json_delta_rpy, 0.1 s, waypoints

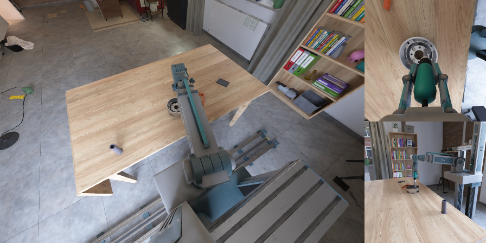R 544 -149 193, 5 -5 -100, -99 11 -5, 34. Base. Camera 14 136 844, 45 -26 -85, -50 -87 0

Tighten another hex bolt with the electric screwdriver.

{"arm": {"position": {"x": 7.3, "y": -6.7, "z": -3.1}, "rotation": {"roll": 2.1, "pitch": 1.7, "yaw": 0.0}, "grip": 0.00}, "base": {"forward": 0.0, "left": -0.4, "turn_left": 0.0}}
